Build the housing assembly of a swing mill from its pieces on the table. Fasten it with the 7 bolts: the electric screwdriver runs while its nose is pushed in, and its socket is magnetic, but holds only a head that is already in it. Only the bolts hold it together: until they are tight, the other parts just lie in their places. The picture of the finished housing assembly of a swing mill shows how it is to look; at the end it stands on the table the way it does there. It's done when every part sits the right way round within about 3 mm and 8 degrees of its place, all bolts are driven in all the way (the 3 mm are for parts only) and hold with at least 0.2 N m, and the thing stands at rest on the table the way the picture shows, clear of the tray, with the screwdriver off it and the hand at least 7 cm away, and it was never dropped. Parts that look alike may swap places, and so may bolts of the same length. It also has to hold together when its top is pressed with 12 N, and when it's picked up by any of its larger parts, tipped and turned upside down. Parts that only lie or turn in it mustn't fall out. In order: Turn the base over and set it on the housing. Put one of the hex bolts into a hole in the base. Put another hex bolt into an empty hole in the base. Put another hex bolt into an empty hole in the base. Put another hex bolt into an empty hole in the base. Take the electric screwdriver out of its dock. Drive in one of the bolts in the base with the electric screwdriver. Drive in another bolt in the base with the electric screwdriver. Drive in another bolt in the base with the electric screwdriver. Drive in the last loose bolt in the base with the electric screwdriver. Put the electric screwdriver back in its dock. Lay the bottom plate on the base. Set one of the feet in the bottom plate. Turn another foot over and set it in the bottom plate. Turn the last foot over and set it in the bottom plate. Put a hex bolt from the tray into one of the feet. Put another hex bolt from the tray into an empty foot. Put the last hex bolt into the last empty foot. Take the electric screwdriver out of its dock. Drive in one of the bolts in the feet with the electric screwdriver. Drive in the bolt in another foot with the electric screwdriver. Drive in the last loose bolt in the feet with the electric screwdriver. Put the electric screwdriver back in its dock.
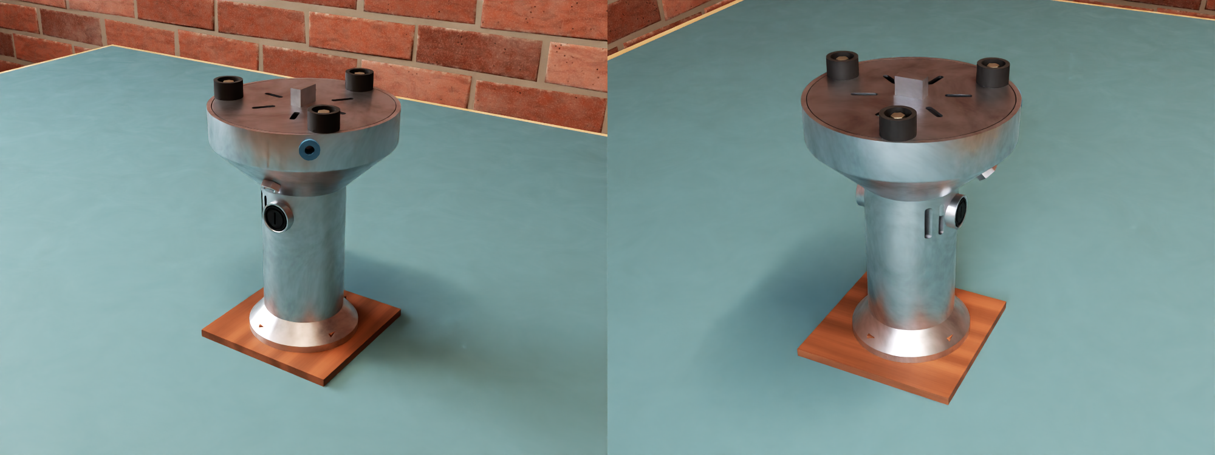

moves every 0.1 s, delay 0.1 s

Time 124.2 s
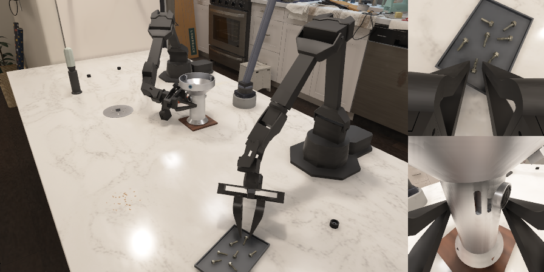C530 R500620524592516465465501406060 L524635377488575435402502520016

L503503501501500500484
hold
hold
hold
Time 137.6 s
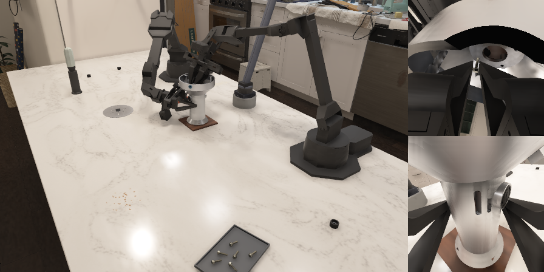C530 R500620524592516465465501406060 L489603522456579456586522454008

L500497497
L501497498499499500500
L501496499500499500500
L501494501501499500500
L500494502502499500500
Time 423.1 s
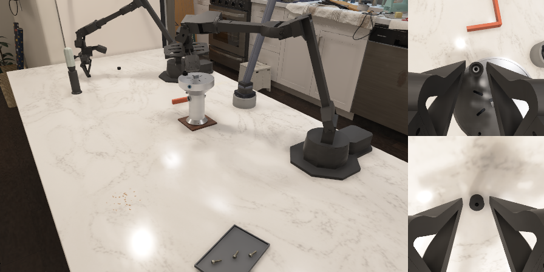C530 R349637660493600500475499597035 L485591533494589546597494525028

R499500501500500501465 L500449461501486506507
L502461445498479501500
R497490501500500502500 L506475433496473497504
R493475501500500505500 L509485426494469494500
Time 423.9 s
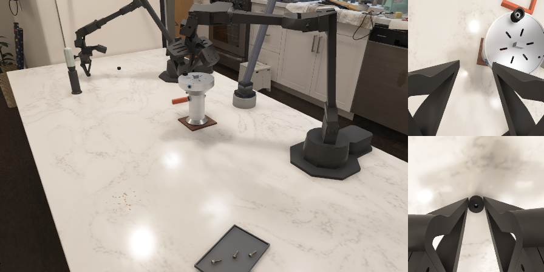C530 R349635660494600500475499597019 L488585497485595529569489572046

L534492428493467493504
L538494431493467493500
R492474501 L541496434493467493500
L544497437493467494500
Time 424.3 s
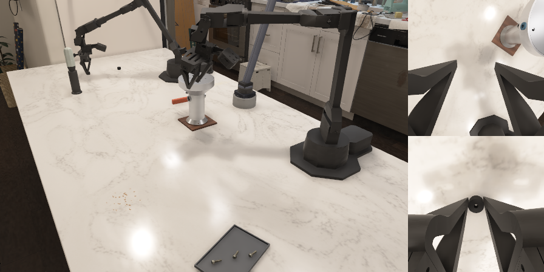C530 R349634660494600500475499597019 L498587476489598516537489592050

L547498440493466494500
L550499442492466494500
L553501444492466494500
L556503447492466494500
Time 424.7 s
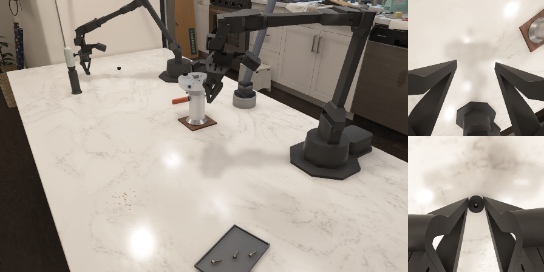C530 R349634660494600500475499597019 L510589460494600506505494600050

L555504452494469494500
L550505459496474495500
L540505468498481496500
L528503478499488498500
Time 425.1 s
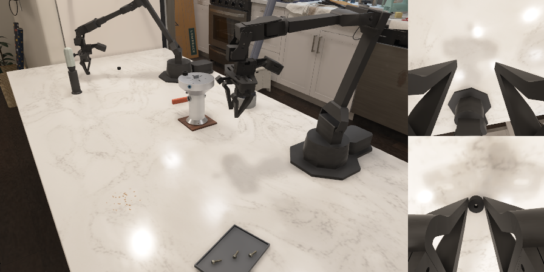C530 R349634660494600500475499597019 L525593446502600499473501596050

L517501487
hold
hold
hold
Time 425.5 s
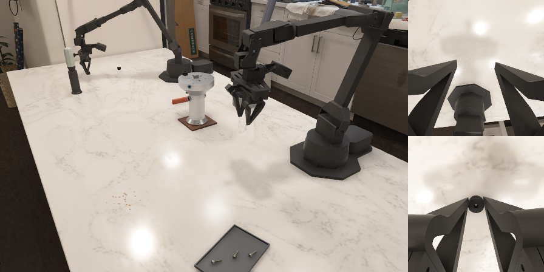C530 R349634660493600500475499597019 L531595441505600500466502594050

hold
hold
hold
hold
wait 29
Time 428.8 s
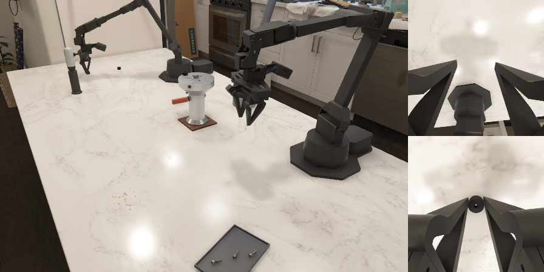C530 R349633660493600500475499597019 L531595441505600500466502594050

hold
hold
hold
R493477501
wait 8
R493476501 L500492500
R493473500500500506500 L498488501499501504500
R494468499 L493484504498502506503
R498459495499499507500 L483478511498506511500
R505450490497499508500 L473472519498510516495
R514441479492499507500 L461469529499515521500
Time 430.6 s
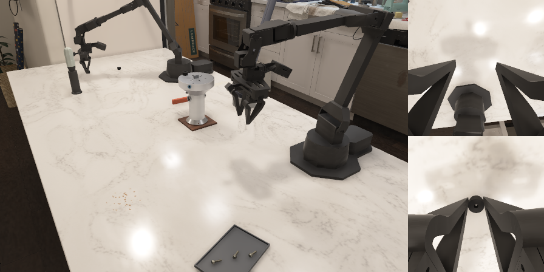C530 R349632660493600499475499597019 L530594442503600499467502594053

R526439469486500506500 L453468538500519525492
R535439460480501503500 L448472544501521526500
R541442454476502502500 L446476549502521525500
R545447450474501500500 L447477552503520524500
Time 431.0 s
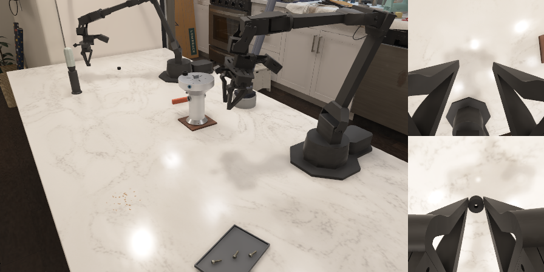C530 R357617651491598485476513596019 L515587454480598501487496599044

R547451448473501499500 L448478555503520523496
R548453448473499498500 L450477558504519523500
R549454447472499497500 L452476561504518523500
R550456446472497497500 L454475563505517522500
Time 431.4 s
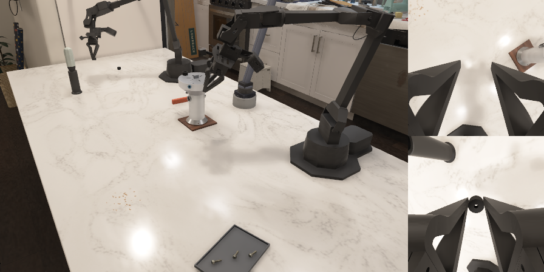C530 R369608638494592461479537591019 L502583468462592509507493600040

R550457445471497496500 L455475565505517522497
R551458445471495495500 L457474565506516521500
R552459445471494494500 L459473564506515521500
R553459446471493493500 L462472564506514521500
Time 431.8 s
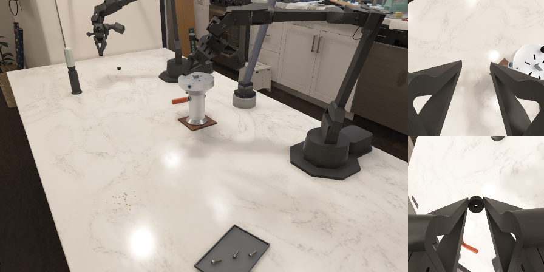C530 R385597620503574433481566573019 L487576489444580523528492596037

R554460447471492492500 L464471565507514521500
R556459447471490491500 L467470567507513521500
R557459447471489490500 L469469568508512521503
R557459447471487489500 L473468569508511520500
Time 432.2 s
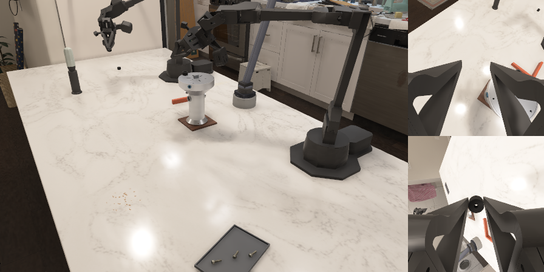C530 R401587603517550415485586548019 L477570508434565537544493590037

R557460447472486487500 L475468569508511520500
R556465447473485485500 L476468569509510519496
R555469448475484483500 L477469567508509518500
R553473448476483481500 L478473560508507515500
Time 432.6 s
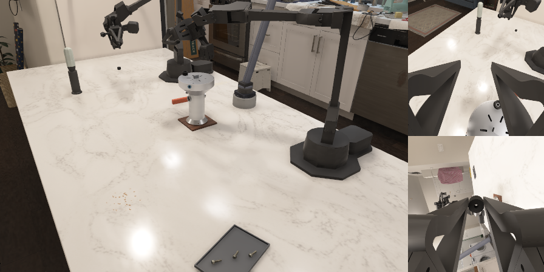C530 R415579589533525409493597524019 L470564526428551548554496584037

R552475448477482481500 L480477551506506511500
R552472448477482482500 L484482536
R553469448477482483500 L489486522503502505500
R554468449478481486500
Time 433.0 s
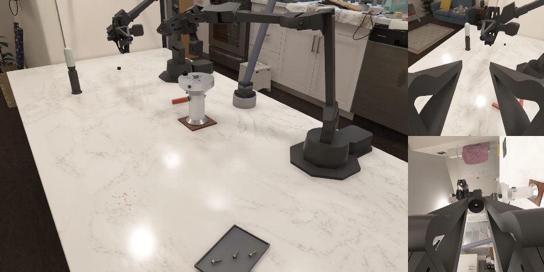C530 R434570571553491416513599497019 L463559543427539556560497580036

R553468452480481490500
R550472457484482495500
R544476464487484500500 L500488502
R533482474491488502500
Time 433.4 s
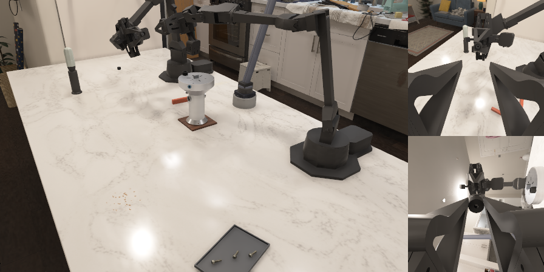C530 R448564558564471429525595484019 L462559545427539556560498580036

R521487483493492502500
hold
hold
hold
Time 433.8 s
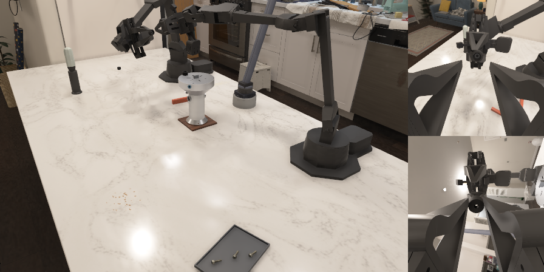C530 R456561551572468438526595482019 L462559545427539556560498580036

R501492499
hold
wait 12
L499489502
R500493500 L497491504
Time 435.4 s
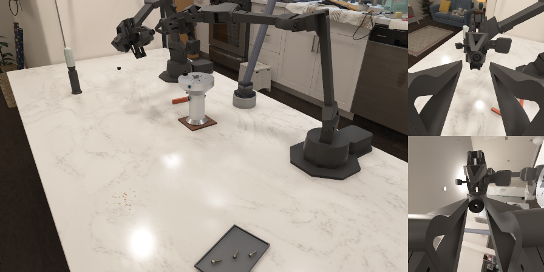C530 R456561550572468439526595481019 L462559545427539556560498580036

L493493507501500502500
L487495512501500501500
L483497515
L484498515500501500500
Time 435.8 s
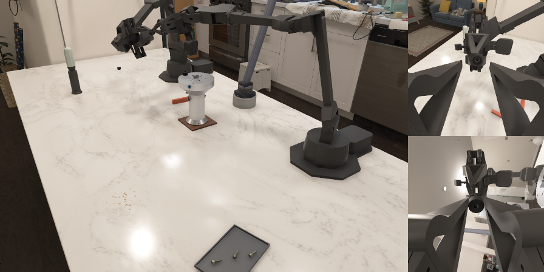C530 R456561550572468439526595481019 L458560547427539556560497580036

L486497513
L491494510
L494492507
hold
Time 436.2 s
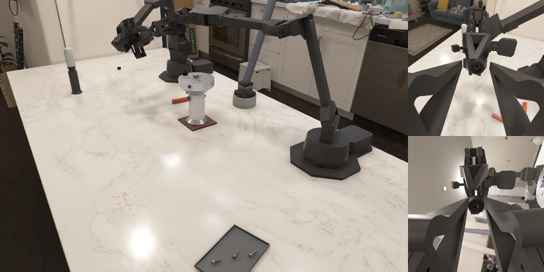C530 R456561550572468439526595481019 L454562550428540556560497580036

hold
hold
L501489502
L501489502501500502464
hold
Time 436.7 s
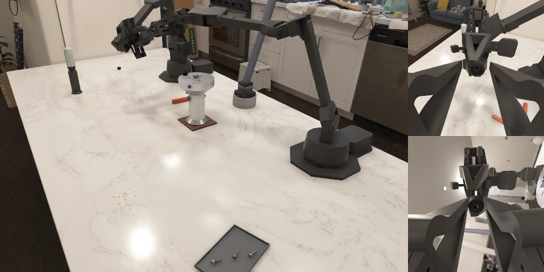C530 R456561550572468439526595481019 L454562551428540556560497580036

hold
hold
hold
hold
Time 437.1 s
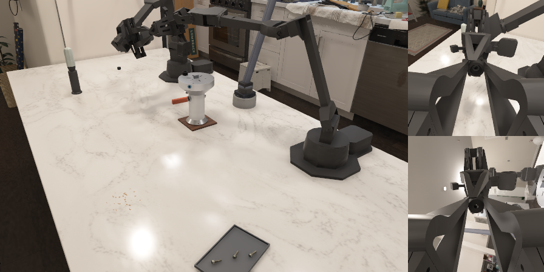C530 R456561550572468439526595481019 L454562551428540556560497580019

hold
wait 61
R501494500498500501515
R501492501 L502486500502500503500
R502490503497500501500 L504480499
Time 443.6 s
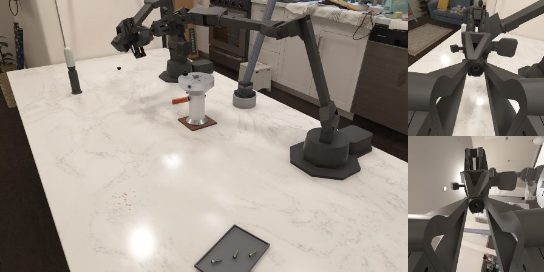C530 R456560550572467439526595481025 L454562551428541556560498580019

R499493505498500500500 L504478498503500504500
R493499507499500500500
R488504511 L506475497
R485506513 L509470495503500505500
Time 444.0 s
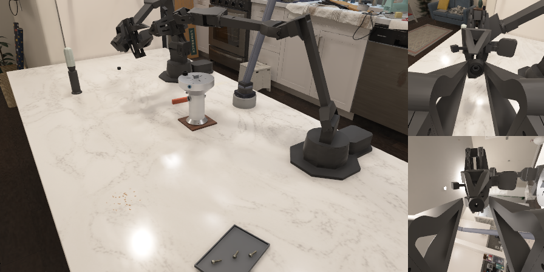C530 R455561552572467439526595481034 L454562551428540556560497580019

R486506512 L512465492
R489504510 L516459488
R489497513498501501500 L521451485502500506500
R487487519496503503500 L527448482499501504500
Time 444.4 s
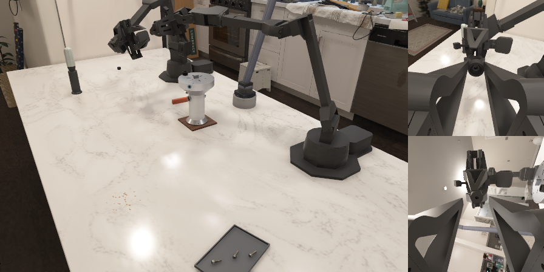C530 R451563555572468439526595481034 L456561550428540556560498580019

R479485527498507506500 L538454480493504499500
R471487535502512509500 L552466478488506492500
R463494542508516512500 L562482476483507486500
R457503546514520514504 L567497474479507481500
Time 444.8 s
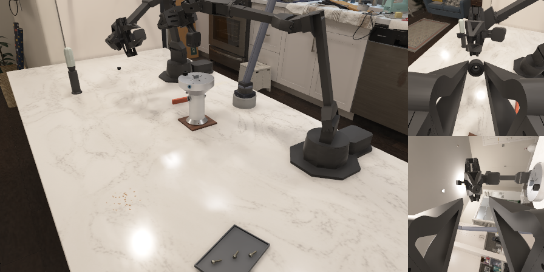C530 R444563561569472433521596481034 L465556545433550554563501577019

R454511548519522515500 L569508475477507478500
R452516550521523516500 L568515474475507476500
R452520550523523516497 L564523475473506475500
R453521551524523516500 L558531476472506473500
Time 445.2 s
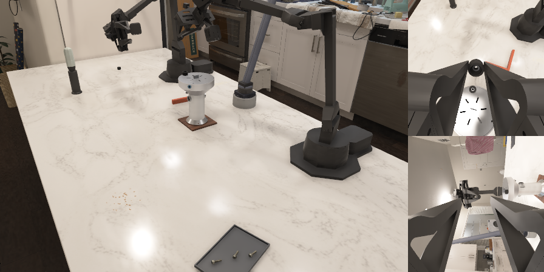C530 R427570577552501414504600503035 L486567537458583538571503571019

R454521553525523516500 L553534479471505473500
R456520555525523516500 L547537482471504473500
R456519557525523516500 L541541485473504475500
R456517560525523516500 L535539487477503478500
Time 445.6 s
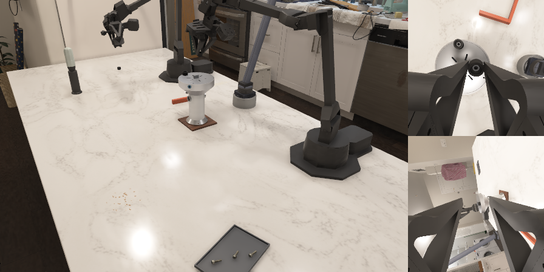C530 R412578593528532409494595531035 L502580530488599510575503566019

R458516563526522515500 L526531490484502484500
R461513565526522514500 L517522493490501490500
R463512566526521513500 L510512496
R465511568526520512504 L505504498498500498500
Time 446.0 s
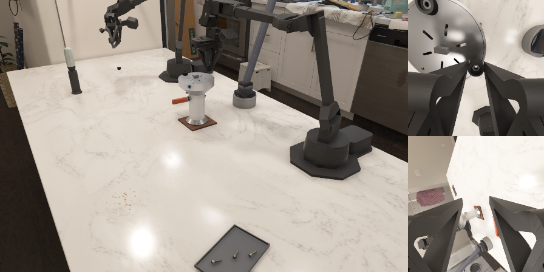C530 R400586612504558419495581558035 L508589528502600496576501564019

R467512569527519511500 L502500499499500499500
R469513570527518510500
R471516570527517508497 L501498500
R474521571526516505500
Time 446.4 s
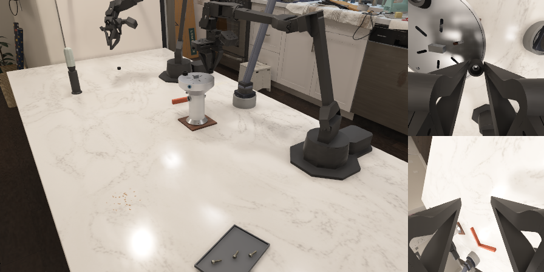C530 R392593631488577437502564577039 L508590527503600495576501564019

R477523571526515503500
R479524570526514501500
R481526570525512500500
R483527570525511499500
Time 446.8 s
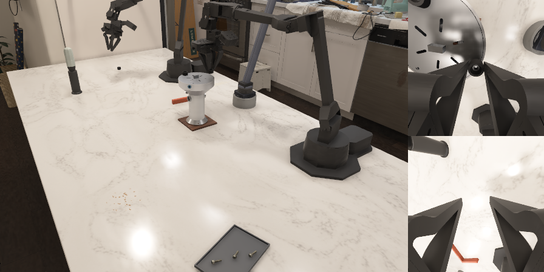C530 R386602652479591463514540591036 L508590527503600495576501564019

R485529570524509498500
R487530569524508497500
R488531567521507496500
R488533564517508495500
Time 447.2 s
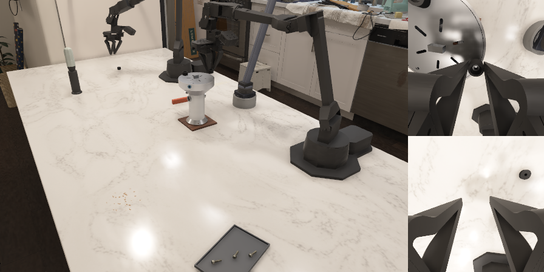C530 R383614675482598492525512596036 L508590527503600495576501564019

R490534558512508494500
R492534549506509493500
R494527537502507494500
R494518524500505496500
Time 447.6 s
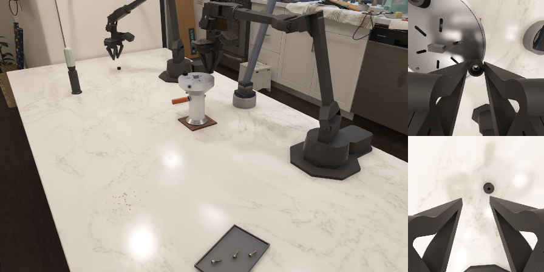C530 R381624689490599502533501594036 L508590527503600495576501564019

R494508514500503499500
hold
R495498505
hold
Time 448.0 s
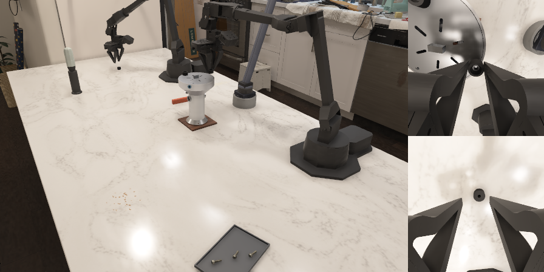C530 R381629693494600502536501593036 L508590527503600495576501564019

hold
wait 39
L500497500
L499500500
L499502500500500501500
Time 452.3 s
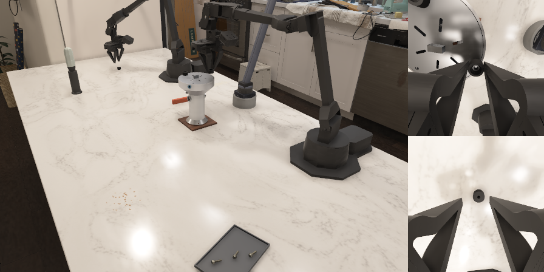C530 R381629693493600502536501593036 L508590527503600494576501564019

L498503500
L499503500
L499502500
L499501500
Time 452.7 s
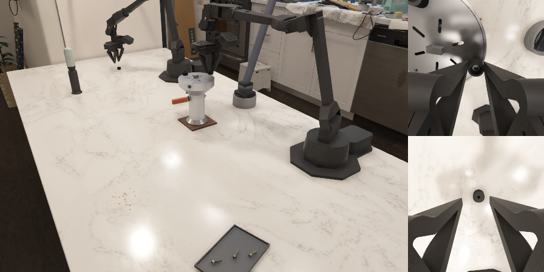C530 R381629693493600502536501593036 L508591528503600494576501564019

L499501500
L499501500
L499501499500500500500
hold
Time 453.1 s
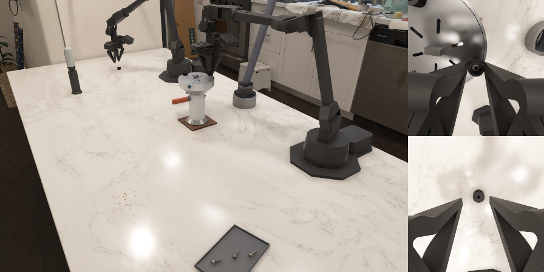C530 R381629693493600502536501593036 L508592528503600494577501564019

L499500499
hold
L499499499
L499499499500500501500
hold
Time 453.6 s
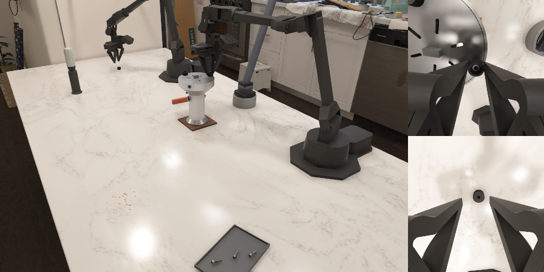C530 R381629693493600502536501593036 L508593528504600494577501564019

hold
hold
hold
hold
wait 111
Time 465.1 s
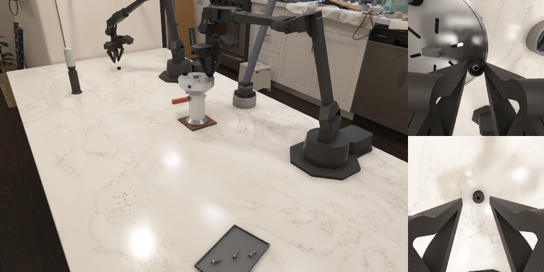C530 R380629693493600502536501593036 L508593527504600493577501564019

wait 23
R498497501 L499496499
R500502501500500501500 L500492500501500502500
R502508501500500500500 L500488500502500503515
R504516502 L501488500502500503508
R505522502500500499500 L501487500
R504521502 L500484500
R503517502 L500478500503500504500
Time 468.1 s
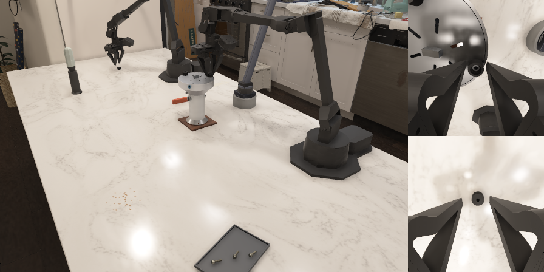C530 R381633694494600502536501593036 L508594527504600493577501564027

R502512502 L500466499504499505500
R501508502 L497455496505498507504
L490449488506495509500
R500501502500500501464 L482449476507490511505
